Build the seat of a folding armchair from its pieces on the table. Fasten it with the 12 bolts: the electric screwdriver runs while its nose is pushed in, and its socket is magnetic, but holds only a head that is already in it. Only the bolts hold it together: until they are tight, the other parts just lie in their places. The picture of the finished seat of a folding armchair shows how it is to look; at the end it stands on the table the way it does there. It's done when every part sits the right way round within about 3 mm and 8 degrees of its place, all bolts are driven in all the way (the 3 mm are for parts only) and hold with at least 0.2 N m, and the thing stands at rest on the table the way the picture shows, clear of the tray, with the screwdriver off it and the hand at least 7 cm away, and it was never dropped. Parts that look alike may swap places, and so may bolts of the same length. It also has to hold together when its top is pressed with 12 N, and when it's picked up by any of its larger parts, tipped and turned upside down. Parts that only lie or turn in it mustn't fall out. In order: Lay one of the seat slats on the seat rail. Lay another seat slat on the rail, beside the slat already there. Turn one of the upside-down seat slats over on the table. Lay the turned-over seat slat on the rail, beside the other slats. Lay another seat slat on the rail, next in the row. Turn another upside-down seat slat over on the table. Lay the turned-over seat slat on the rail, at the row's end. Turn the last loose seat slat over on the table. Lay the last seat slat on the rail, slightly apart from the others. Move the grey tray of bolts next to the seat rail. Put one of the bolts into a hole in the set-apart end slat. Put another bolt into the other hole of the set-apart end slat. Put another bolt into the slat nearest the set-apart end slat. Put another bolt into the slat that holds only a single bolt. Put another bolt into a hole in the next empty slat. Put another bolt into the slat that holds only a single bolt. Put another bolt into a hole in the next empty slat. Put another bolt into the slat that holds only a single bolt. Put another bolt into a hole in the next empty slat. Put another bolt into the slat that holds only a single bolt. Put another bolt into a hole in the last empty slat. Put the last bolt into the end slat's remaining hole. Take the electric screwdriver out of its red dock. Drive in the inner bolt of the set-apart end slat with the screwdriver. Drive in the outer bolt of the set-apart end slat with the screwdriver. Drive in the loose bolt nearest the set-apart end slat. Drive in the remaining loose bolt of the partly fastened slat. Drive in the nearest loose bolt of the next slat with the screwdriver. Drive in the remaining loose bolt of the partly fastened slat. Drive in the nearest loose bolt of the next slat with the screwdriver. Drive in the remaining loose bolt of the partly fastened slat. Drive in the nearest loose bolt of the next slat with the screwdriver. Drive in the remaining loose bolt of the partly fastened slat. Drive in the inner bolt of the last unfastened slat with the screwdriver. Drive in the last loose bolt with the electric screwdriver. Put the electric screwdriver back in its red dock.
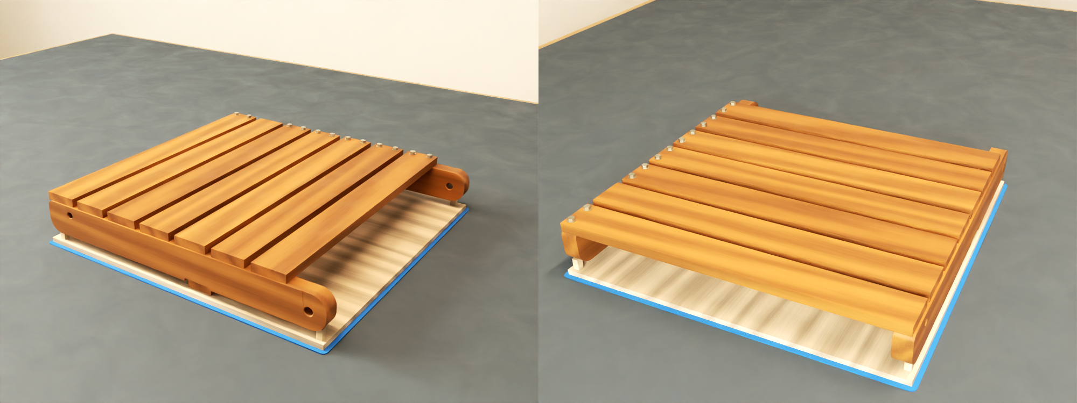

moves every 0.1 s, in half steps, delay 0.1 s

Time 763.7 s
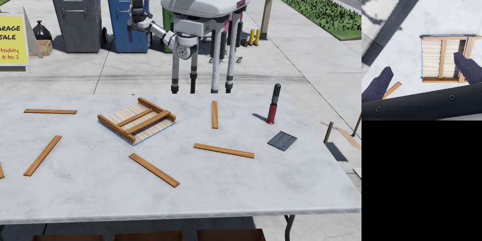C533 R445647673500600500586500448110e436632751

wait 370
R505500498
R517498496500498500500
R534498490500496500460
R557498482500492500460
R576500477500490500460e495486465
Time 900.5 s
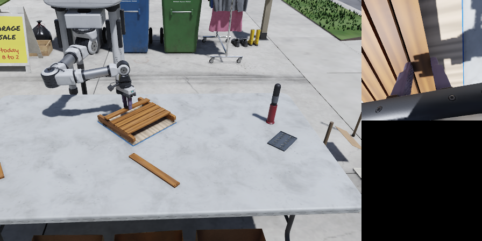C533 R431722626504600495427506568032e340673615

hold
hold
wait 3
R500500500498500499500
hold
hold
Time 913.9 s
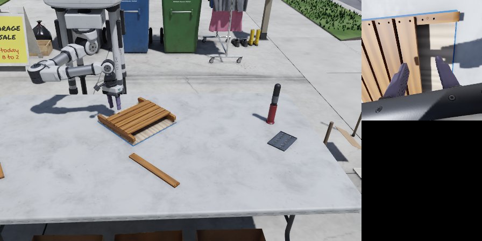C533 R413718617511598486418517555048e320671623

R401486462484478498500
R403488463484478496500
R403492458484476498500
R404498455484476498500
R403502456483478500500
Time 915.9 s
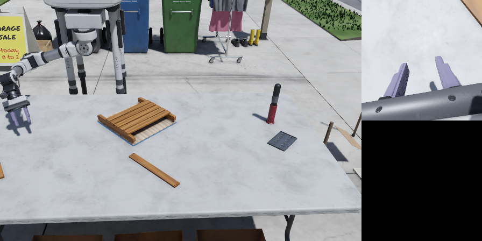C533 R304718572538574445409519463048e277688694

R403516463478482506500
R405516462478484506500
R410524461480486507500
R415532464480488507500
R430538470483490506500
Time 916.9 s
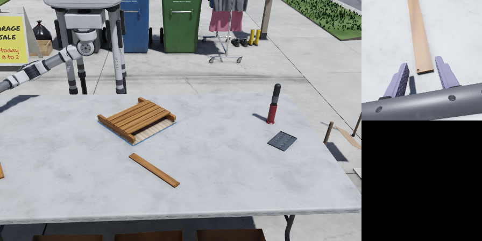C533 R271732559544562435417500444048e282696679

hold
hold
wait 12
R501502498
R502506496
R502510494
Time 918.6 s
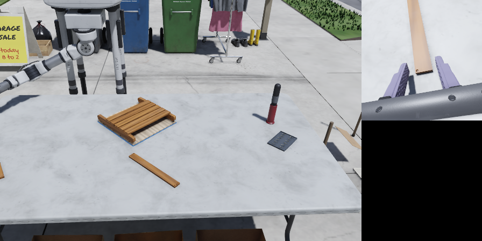C533 R271733558544561435417500444048e283696678

R502512494
R504512495
R503512499
R500510500
R497506501
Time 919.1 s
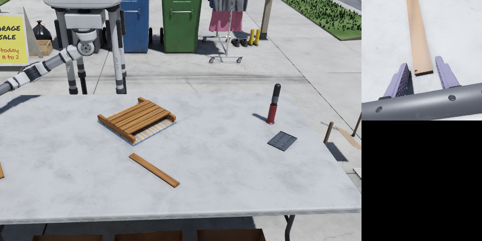C533 R271736557544561435417500444048e284698677

hold
hold
R500502500502500501472
hold
R500502500500500500500
hold
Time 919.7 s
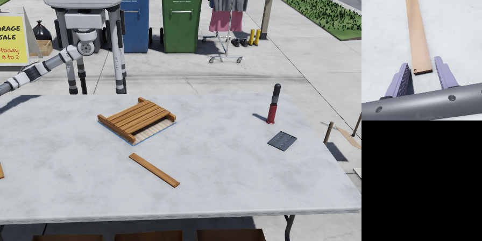C533 R271736558544562435417500444033e284697677

hold
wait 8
R500498500
R502490501499498502500
R509476499494492510500
R520460499485484520500
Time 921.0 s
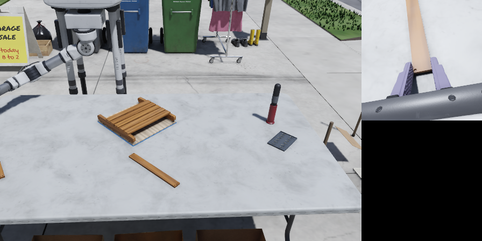C533 R271735558544562435418498443032e283697678

R536448497476474531500
R552438495472466543500
R568432491469462550500
R578432488467460549500
R584432489470462548500
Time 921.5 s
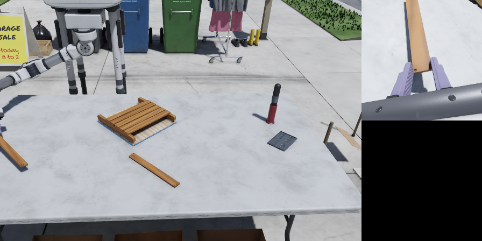C533 R287718556540562432450453428032e281694683

R583428488473464545500
R581426486474466543500
R580424483474466543500
R582426484476466544500
R584428484476468544500
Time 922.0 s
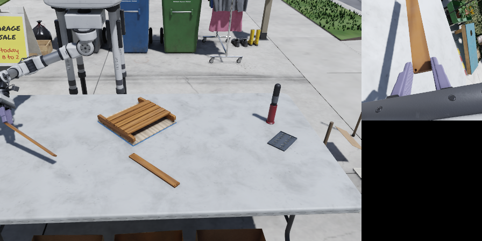C533 R306700552536561430495426433032e279688682

R581430486476468544500
R579428487476466544500
R577428486477466547500
R577432486476466549500
R580438485475464550500
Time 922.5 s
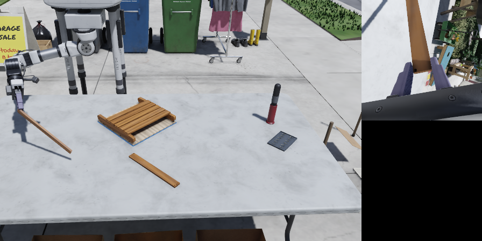C533 R330679548531560426552424460032e278671671

R584442484476462553500
R588450484476462555500
R593456484474460559500
R588468484474458563500
R581482487476458564500e530448454
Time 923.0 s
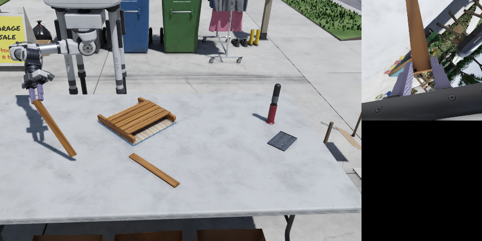C533 R354667544526559423592461502032e284654658

R565496490477462557500
R544510492481470546500
R526516495489480532500
R512514498496490516500
R502508501498496506500
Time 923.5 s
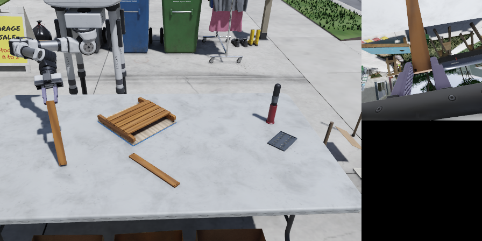C533 R364668542523557421596499527032e288647652

hold
R500500500
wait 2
R499500502
R495504513
R491510527
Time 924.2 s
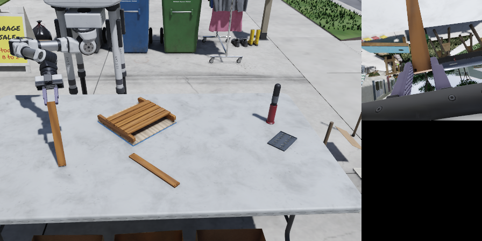C533 R364669542523557421596500528032e288647652

R487516549
R484522567502500501500
R481524579507500503500
R478524582514500503500
R476530581519500506500
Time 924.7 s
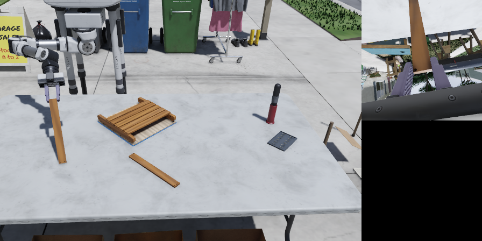C533 R359674560522560423596500528032e280648666

R475538578525500508500
R476544575527500509500
R477544573527500507500e489490537
R477544573527500507500
R478546571527500507500
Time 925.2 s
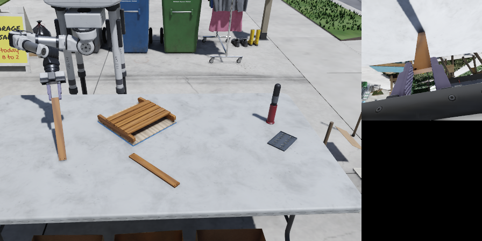C533 R353685581518577439596500528032e276645678

R480552565529498509500
R482558560530500510500
R483568558530500510500
R482572555531500508500
R484576550531500508500
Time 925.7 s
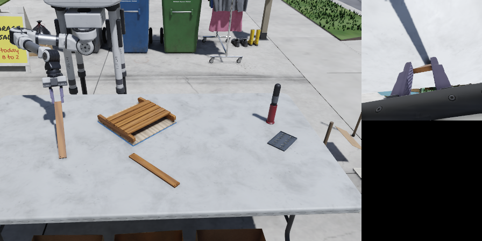C533 R348702597511591461596500528032e276643682

R487578542531500508500
R491580533530500510500
R492580525530500510500
R494578521531500508500
R492574519527500507500
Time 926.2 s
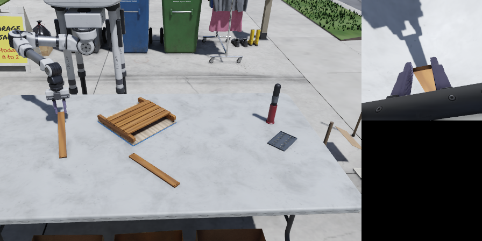C533 R345723606503599488596500528032e278646672

R495564513521500506500
R498552506513500505500
R499538502507500503500
R498526499
R500516500
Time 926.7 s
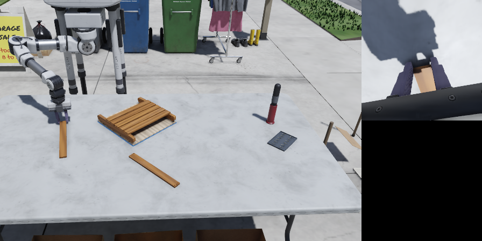C533 R344736607500600500596500528032e280651665

R502510501e501514498
R502506501
R500502500500500500514
hold
R500500500
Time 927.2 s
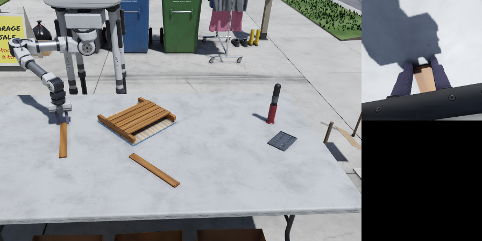C533 R345738607500600499596500528033e280653665

hold
hold
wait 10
R502498496
R504494491
R509492471
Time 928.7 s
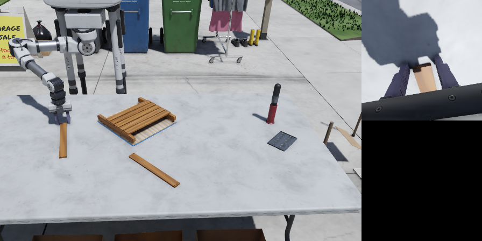C533 R345737607500600500596500528046e280653664

R517492448
R522496429
R527500418500498500500
R526500414
R524498415
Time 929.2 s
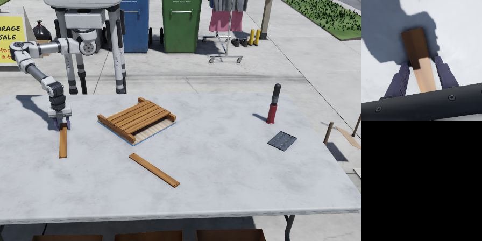C533 R350736590500600500596500529046e286654653

R520498419
R519498428
R515498448
R510500470
R505500487
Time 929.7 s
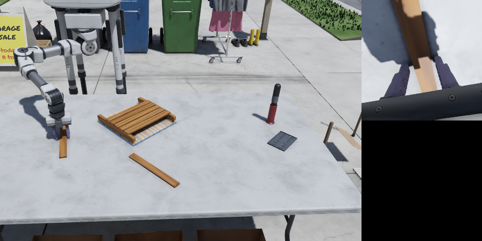C533 R355736572500600500596500529046e298657638

R502500496500500500500
hold
hold
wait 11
R500502500
hold
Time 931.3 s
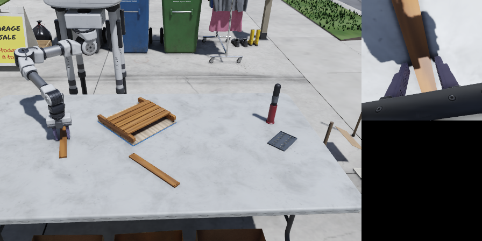C533 R355736571500600500596500529046e298657638

R501504498
hold
R501502498
R500500500500500500474
hold
R500500500
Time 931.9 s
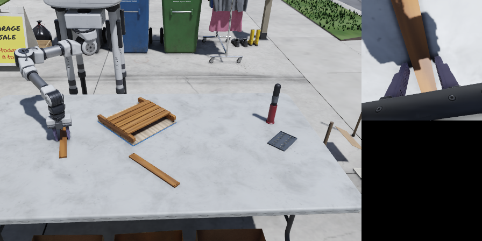C533 R356737571500600500596500529046e298657638

hold
hold
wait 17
R501492503
R507480505500502500500
R516460515500508500500
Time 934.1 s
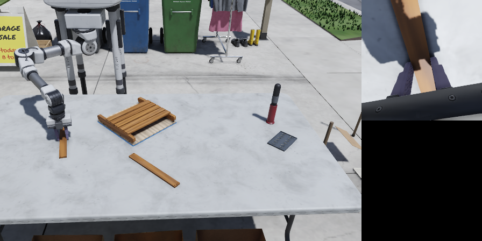C533 R356736571500600500596500529032e298657638

R527444528500514500500
R543438539498520499500
R561446546499526497500
R574456558501530498500
R577466570501532498500e512480492
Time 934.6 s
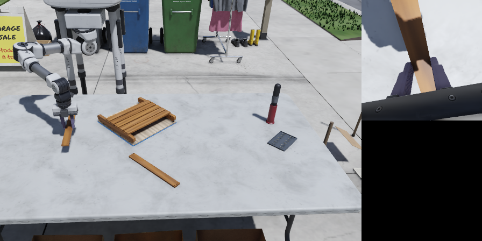C533 R365723579501600499599500514032e298649639

R577474576499532497500
R573482575499534497500
R576486574501536498500
R580488575502536496500
R584492575500534496500
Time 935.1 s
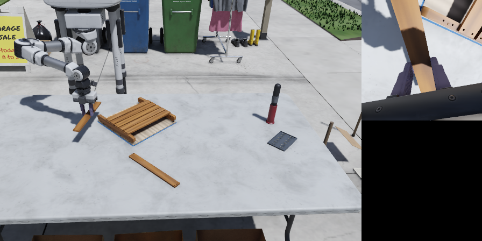C533 R388716601502600498598498480032e305642634

R585496571500534496500
R585500571500536496500
R582502574502536496500
R578508573502534496500
R579516566502534496500
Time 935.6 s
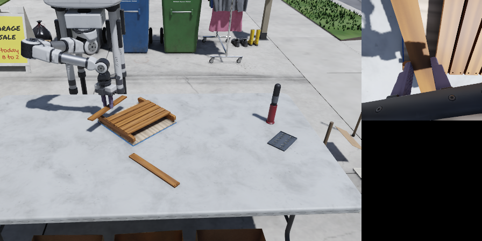C533 R410715621504600496586495449032e321639624

R567524558499530497500e576514462
R551530549499524497500
R531528534501516498500
R517520516501508498500
R509512506
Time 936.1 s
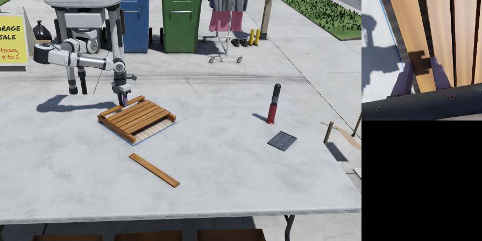C533 R424722633505600495573493432032e335642617

hold
R500500500
hold
R500500500500502500500
R500500500
hold
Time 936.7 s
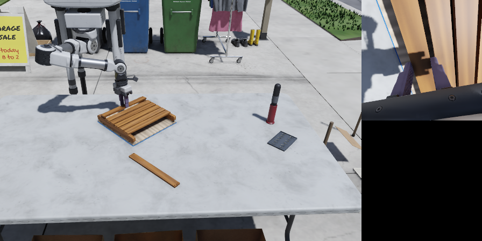C533 R425723634505600495572493431032e336643617

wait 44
R501500498
R502502496
R503504497
R503506499499500497500
hold
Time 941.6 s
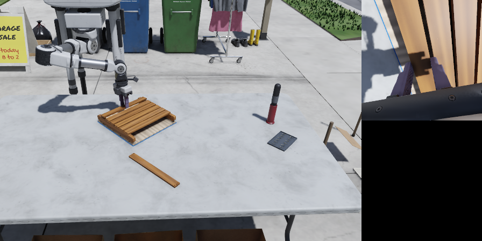C533 R425724633505600495572493431032e337644617

R500504500
hold
R500502500
hold
hold
hold
